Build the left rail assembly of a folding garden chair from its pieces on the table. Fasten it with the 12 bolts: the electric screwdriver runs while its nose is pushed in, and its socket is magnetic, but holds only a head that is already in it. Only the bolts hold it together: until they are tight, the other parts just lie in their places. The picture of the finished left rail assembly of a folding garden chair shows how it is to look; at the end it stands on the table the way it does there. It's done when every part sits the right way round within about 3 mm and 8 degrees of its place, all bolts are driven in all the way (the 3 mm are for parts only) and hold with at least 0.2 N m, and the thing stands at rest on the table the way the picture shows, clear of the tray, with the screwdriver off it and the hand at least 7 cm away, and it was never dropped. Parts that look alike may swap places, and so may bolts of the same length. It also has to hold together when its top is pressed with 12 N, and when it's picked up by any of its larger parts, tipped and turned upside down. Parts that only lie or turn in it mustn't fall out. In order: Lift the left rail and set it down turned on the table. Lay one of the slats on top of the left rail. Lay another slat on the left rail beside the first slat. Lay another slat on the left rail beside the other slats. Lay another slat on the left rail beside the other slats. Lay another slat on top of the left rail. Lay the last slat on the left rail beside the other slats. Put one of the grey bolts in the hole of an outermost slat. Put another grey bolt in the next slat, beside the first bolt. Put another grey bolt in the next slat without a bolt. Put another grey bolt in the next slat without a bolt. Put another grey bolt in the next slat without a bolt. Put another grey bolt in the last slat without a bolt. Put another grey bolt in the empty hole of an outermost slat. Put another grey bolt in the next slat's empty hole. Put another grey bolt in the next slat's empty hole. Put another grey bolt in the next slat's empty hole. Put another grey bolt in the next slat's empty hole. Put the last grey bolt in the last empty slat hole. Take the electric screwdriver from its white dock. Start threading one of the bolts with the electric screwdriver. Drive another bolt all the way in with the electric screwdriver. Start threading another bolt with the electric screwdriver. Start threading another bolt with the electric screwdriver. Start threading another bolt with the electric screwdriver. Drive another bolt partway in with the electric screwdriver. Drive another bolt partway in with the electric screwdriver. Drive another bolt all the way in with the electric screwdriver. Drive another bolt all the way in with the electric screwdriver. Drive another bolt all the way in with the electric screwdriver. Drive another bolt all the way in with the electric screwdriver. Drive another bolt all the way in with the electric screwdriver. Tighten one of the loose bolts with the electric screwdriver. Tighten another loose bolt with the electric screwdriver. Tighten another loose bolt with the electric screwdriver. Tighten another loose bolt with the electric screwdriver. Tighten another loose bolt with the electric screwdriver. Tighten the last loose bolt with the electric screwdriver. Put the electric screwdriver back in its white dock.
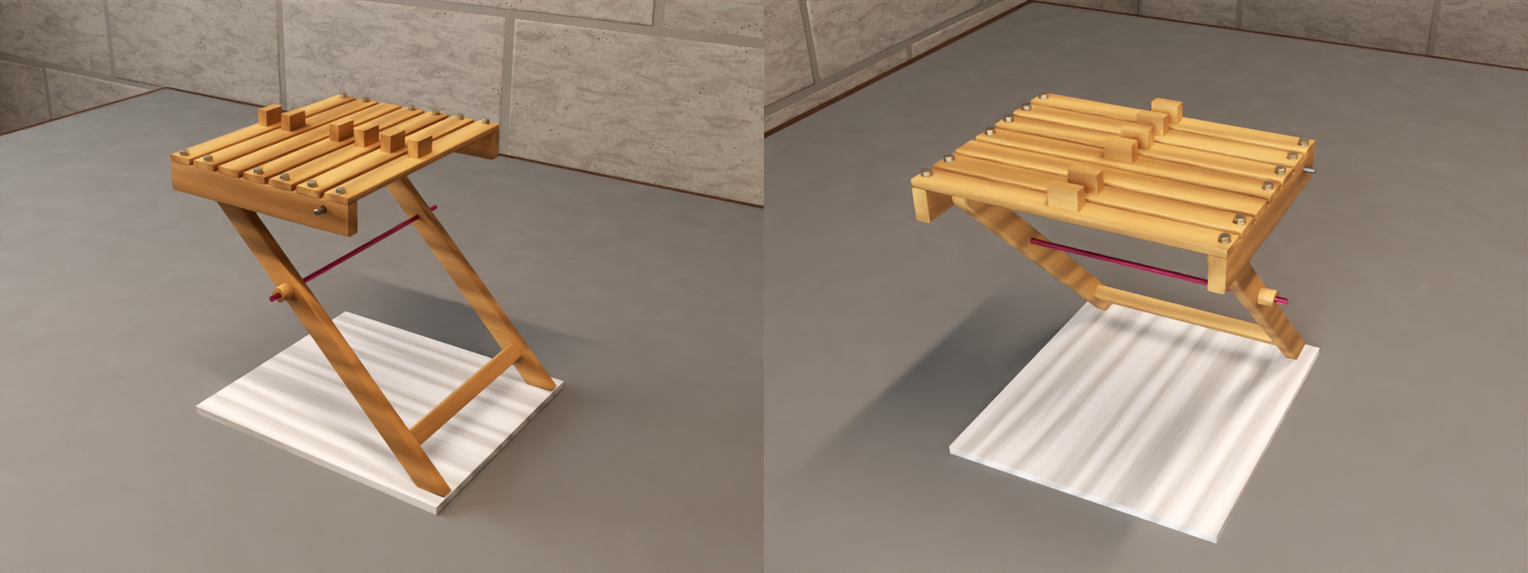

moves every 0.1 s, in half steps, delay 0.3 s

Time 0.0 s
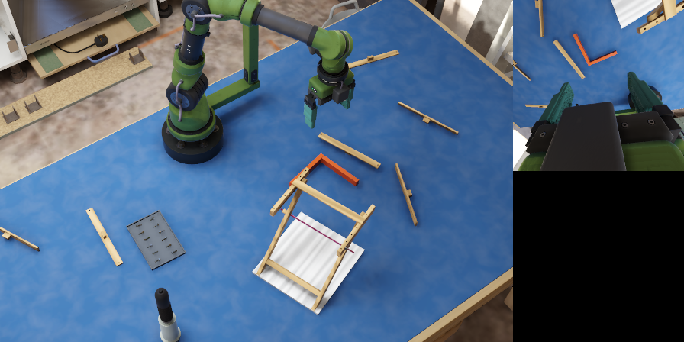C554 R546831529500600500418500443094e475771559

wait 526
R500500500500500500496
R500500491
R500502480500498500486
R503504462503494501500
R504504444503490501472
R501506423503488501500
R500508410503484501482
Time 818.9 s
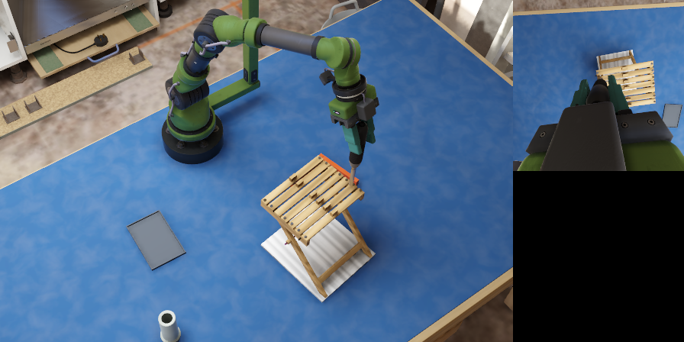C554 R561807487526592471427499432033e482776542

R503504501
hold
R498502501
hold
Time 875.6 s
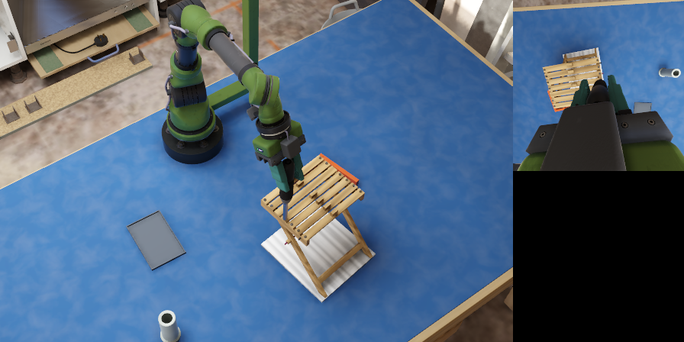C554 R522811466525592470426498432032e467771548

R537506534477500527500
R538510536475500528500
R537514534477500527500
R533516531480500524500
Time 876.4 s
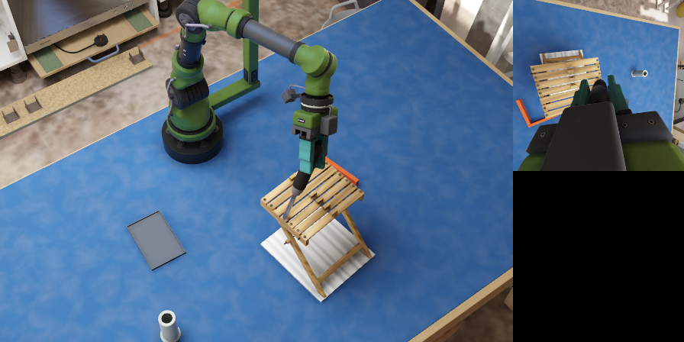C554 R534814477495582443434455440032e473771552

R497486499502500499500
R488478497507500495500
R475470493510500489500
R466470493516500482500
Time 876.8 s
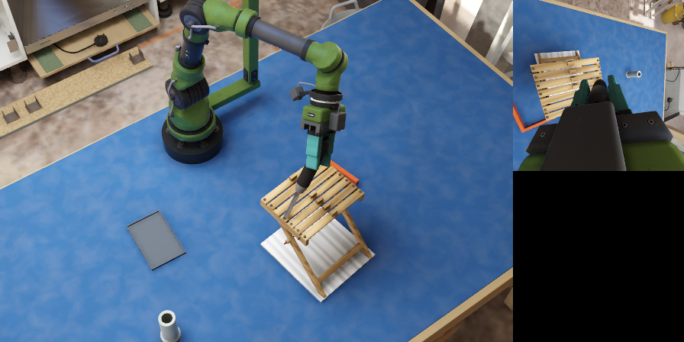C554 R537814479491579439437448442032e474772552

R461474495519500479500
R455478498520500476500
R451482497522500475500
R450488496522500475500
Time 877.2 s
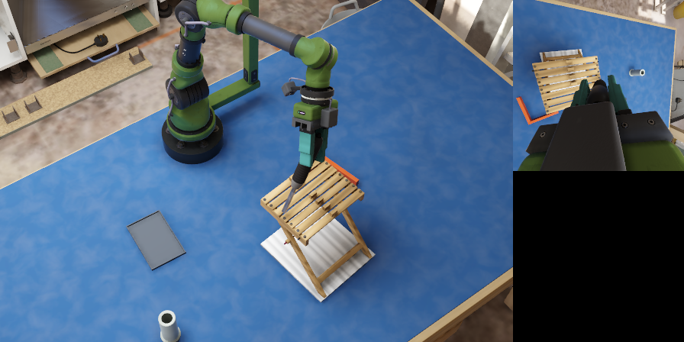C554 R532809478498584446433459438032e471771554

R456492495521500478500
R467496495518500481500
R475498493513500485500
R487502495
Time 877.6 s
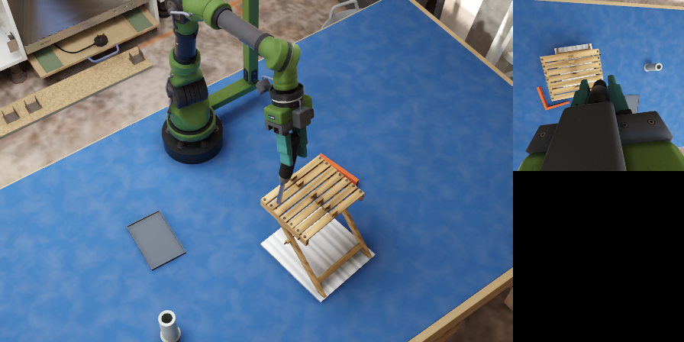C554 R522806477514591460428482433032e465770558

R495504498
R501506502
R501504502502500499500
hold
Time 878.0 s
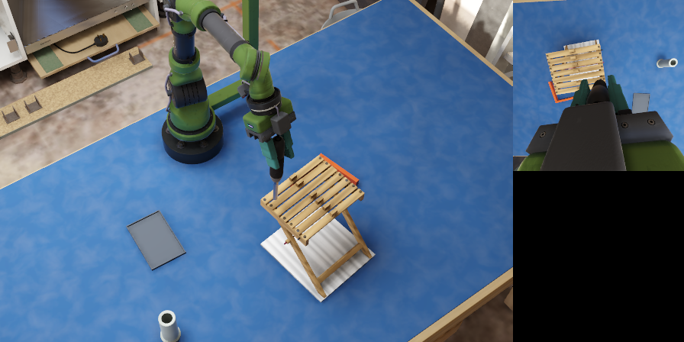C554 R517806476524592469427497432032e464769559

hold
hold
hold
hold
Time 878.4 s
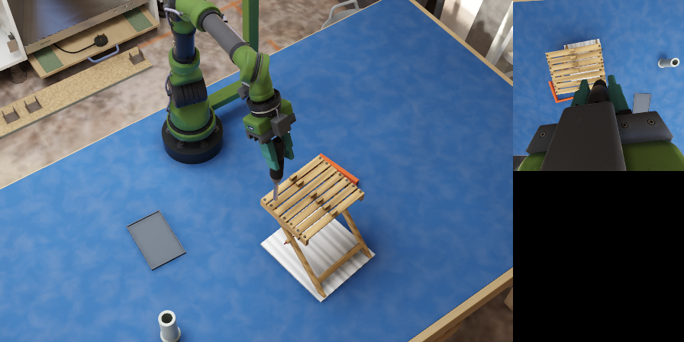C554 R517807476525592470427497432032e464769559

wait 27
R497502497
R493504494
R491504493
R491504493
R492504492
R493502494
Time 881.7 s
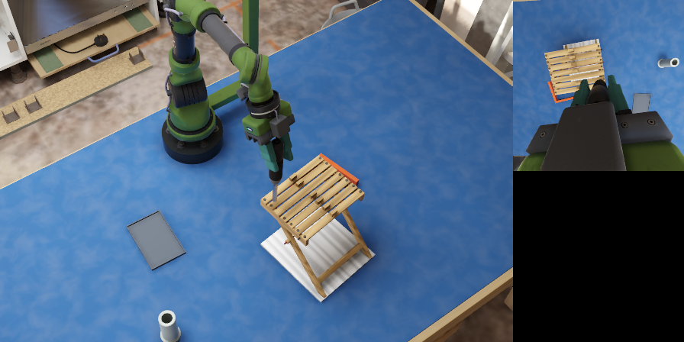C554 R516807475524592470427497432032e464769559

R496502495
R499502498
R500504500
hold
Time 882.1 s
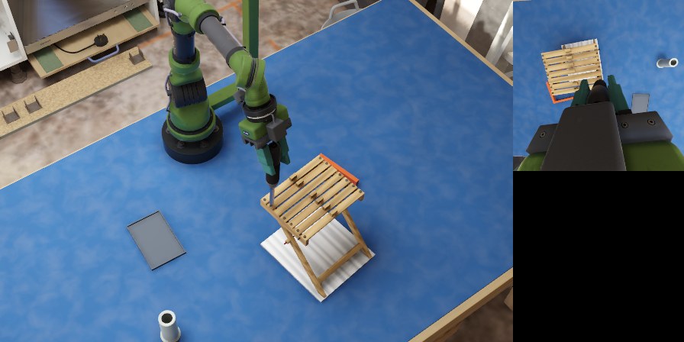C554 R515808474524592470427497432032e464769558

R501502502
R500504500
R500504500
R498506501
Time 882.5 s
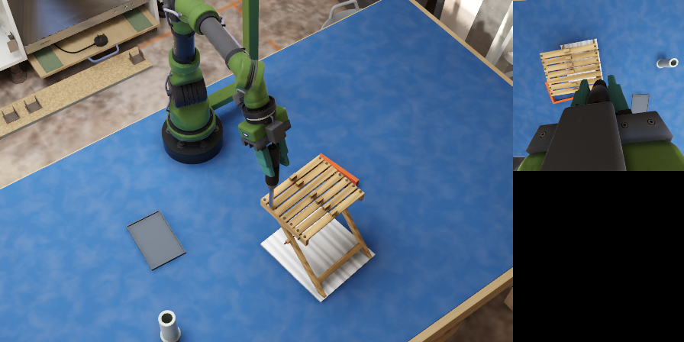C554 R514809474524592470426497432032e464769558

R498504501
R498506501
R500508500
R500508500
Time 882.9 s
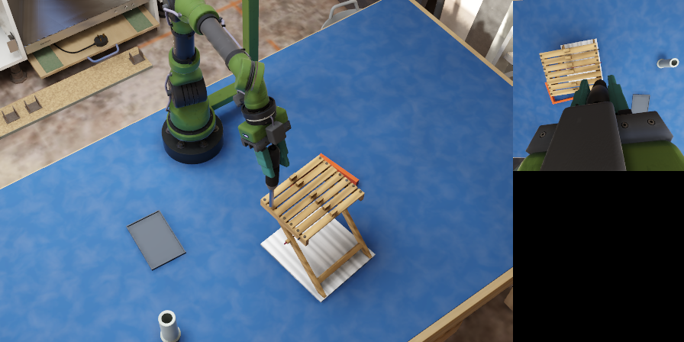C554 R514810474525592470426497432032e464769559

R500508500
hold
hold
R500508500
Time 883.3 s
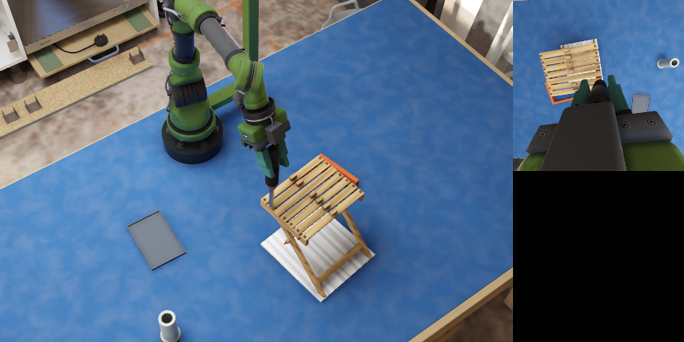C554 R514810474525592470426497432032e464769559

hold
R500508500
hold
R500508500
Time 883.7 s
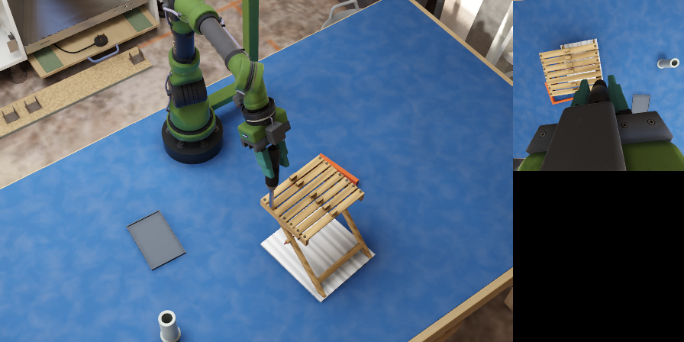C554 R514811474525592470426497432032e464769559

hold
R500510500
hold
hold
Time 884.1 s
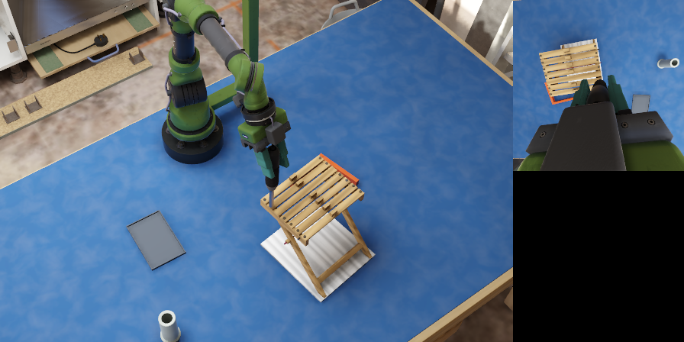C554 R514811474525592470426497432032e464769559

hold
hold
R500510500
hold
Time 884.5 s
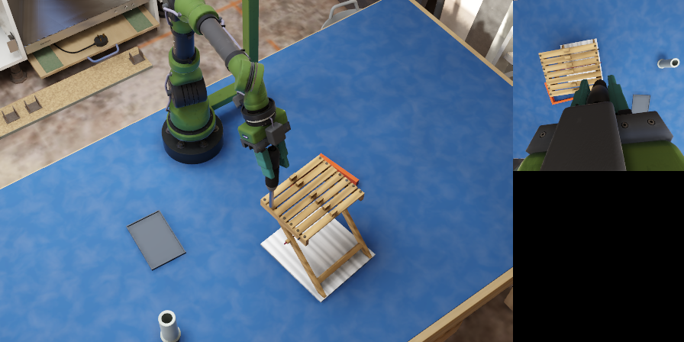C554 R514811474525592470426497432032e464769559

hold
hold
hold
hold
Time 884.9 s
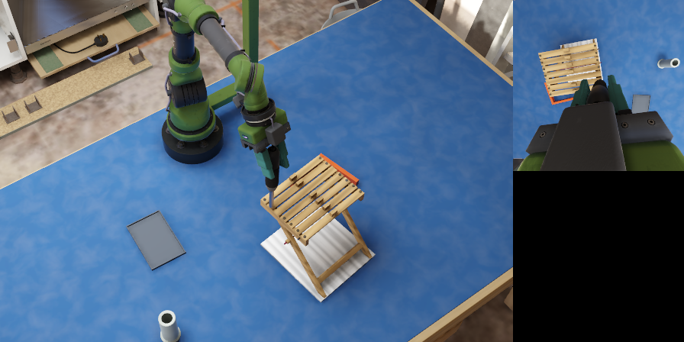C554 R514811474525592470426497432032e464769559

hold
hold
hold
hold
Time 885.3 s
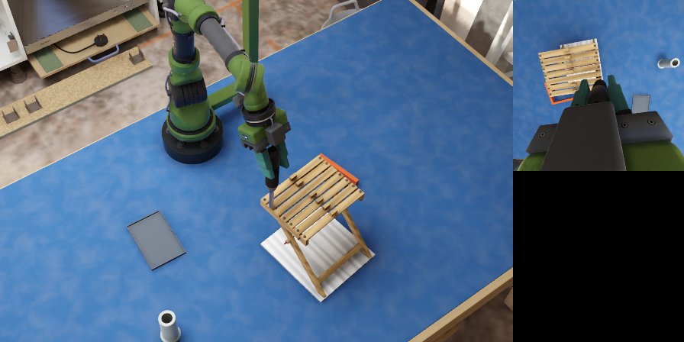C554 R514811474525592470427497432032e464769559

hold
hold
hold
hold
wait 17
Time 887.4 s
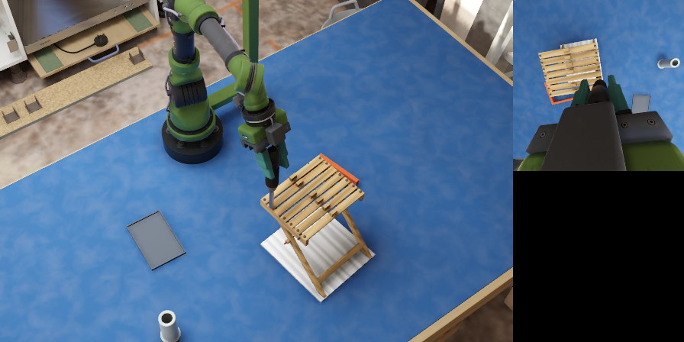C554 R514811474525592469426497432032e464769559

hold
hold
hold
hold
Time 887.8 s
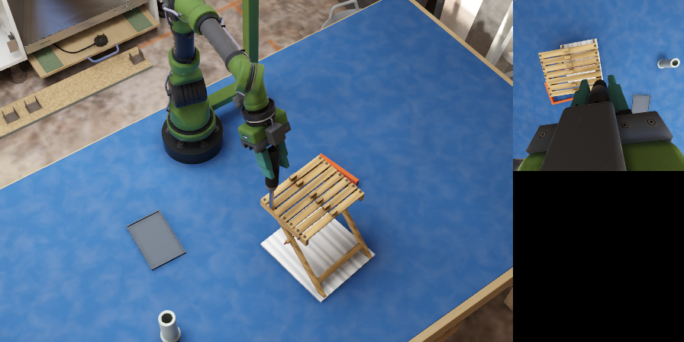C554 R514811474525592469426497432032e464769559

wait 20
R500502500
R501496502499502503500
R511496510492502508500
R522500521486502517500
R532502529480500524500
R537506534477500527500
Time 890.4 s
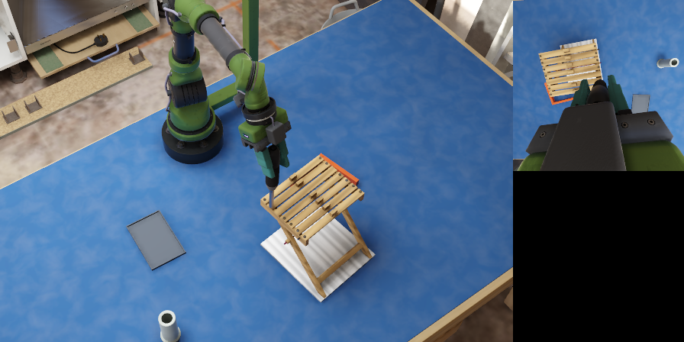C554 R515811474524592468426496433032e464769559

R537512534475500528500
R537514534477500527500
R532516529479500527500
R526516526482500523500
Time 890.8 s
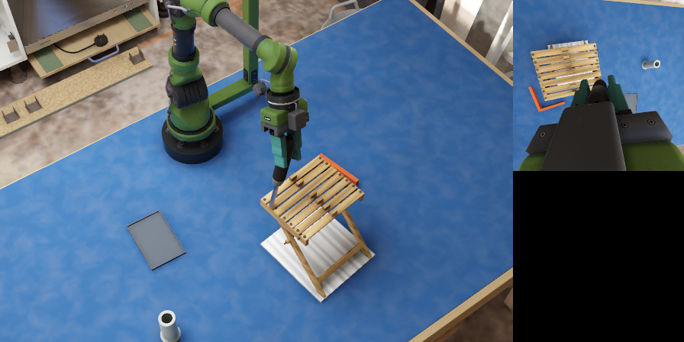C554 R522812481507588453429471436032e464769562

R518510516489500514500
R508502509496500506500
R503494503
R500488500
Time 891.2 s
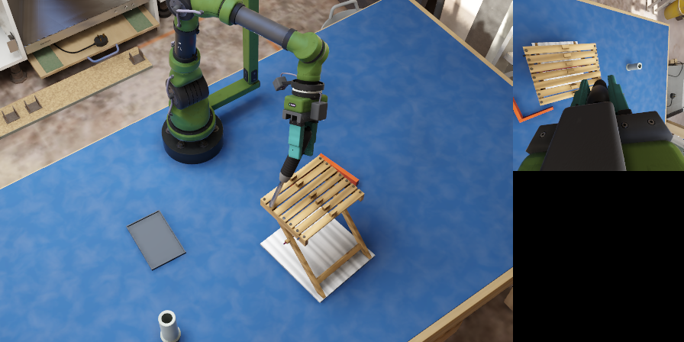C554 R528815487491579440436449442032e466769561

R494478496505500496500
R483470492509500490500
R475468487514500483500
R468472488519500479500
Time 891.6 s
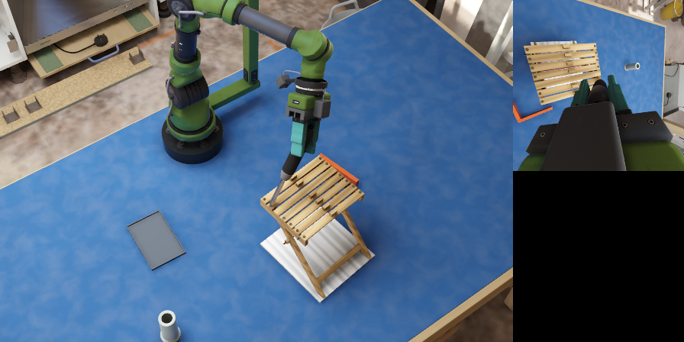C554 R529814487490579440436449442032e467770560

R464478487522500475500
R462482488521500473500
R463486486520500476500
R463490486521500478500
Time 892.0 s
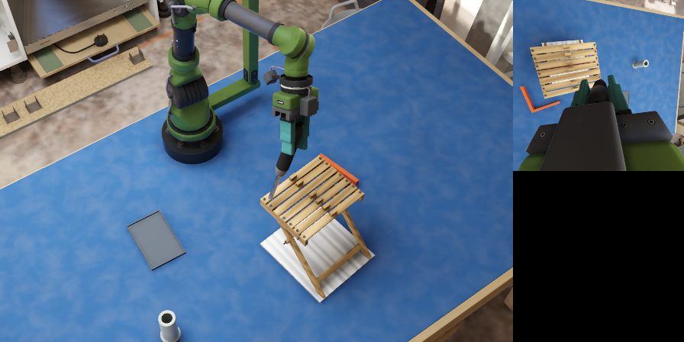C554 R523808485502587450430465437032e464769563

R468496488517500479500
R476498489513500484500
R486502493509500492500
R494506496
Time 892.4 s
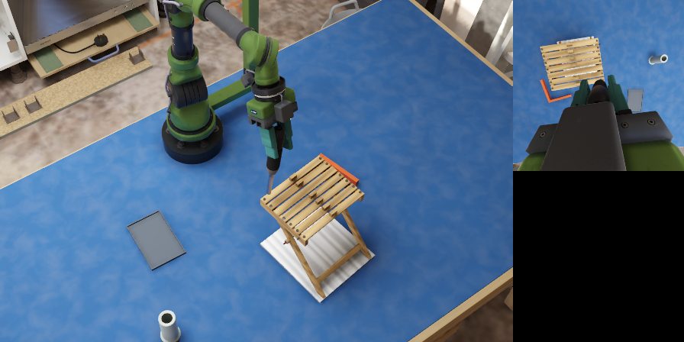C554 R515805482518592464426489433032e462769565

R499506498
R500504500
hold
hold
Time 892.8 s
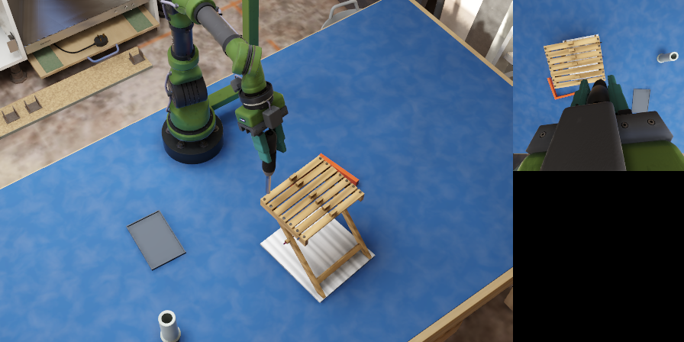C554 R513806480524592469426497433032e462769564

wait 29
R497502497
R493504494
R492504492
R493504494
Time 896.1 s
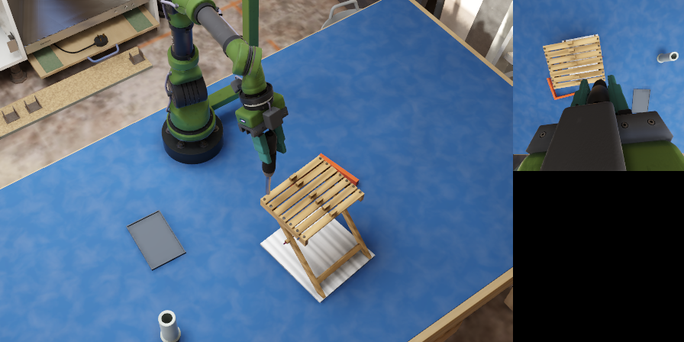C554 R513807480524592469426497433032e462769564

R493504494
R496502495
R498502496
R500502500
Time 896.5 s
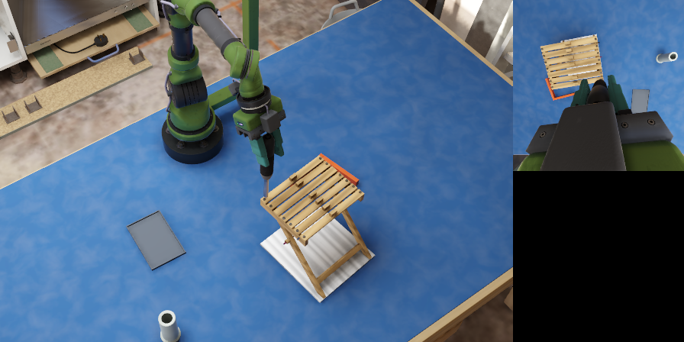C554 R512808479524592469426497433032e462769564

R500502500
R500502500
R500504500
R499504503
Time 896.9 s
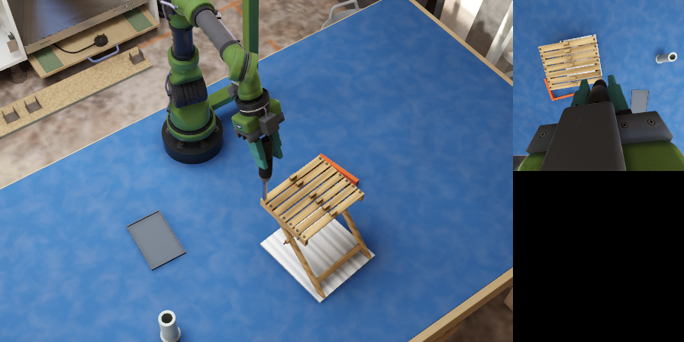C554 R511809478524592469426497433032e462769564

R501504502
R500506500
R500508500
R500510500
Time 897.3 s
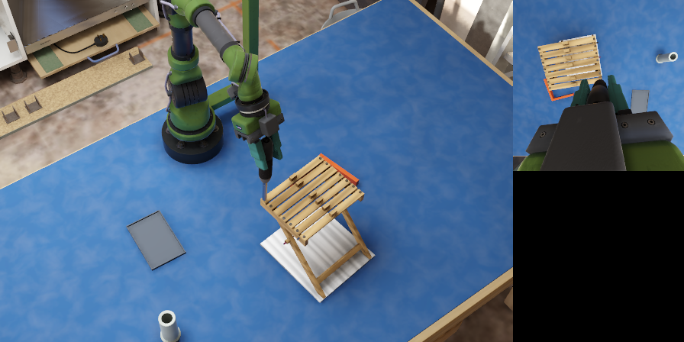C554 R511809478524592469426496433032e462769564

R500510500
R500510500
hold
R500508500
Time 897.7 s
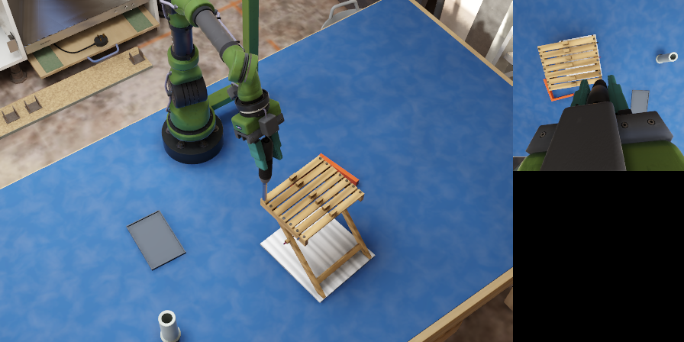C554 R511810478524592469426496433032e462769564

R500508500
hold
R500508500
hold
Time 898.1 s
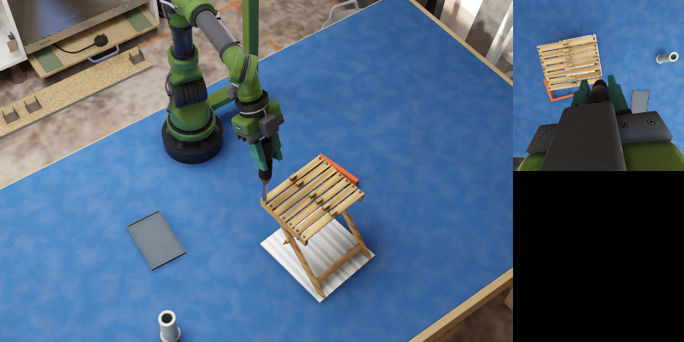C554 R511810478524592469426496433032e461769564

R500508500
hold
R500510500
hold
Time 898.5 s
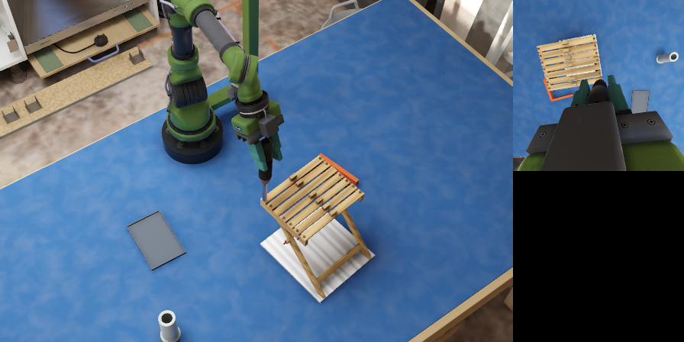C554 R511811478524592469426496433032e461769565

hold
hold
R500510500
hold
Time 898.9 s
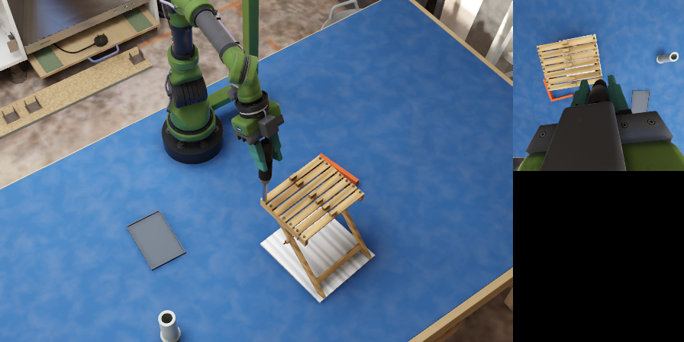C554 R511811478524592469426496433032e461769565

hold
hold
hold
hold
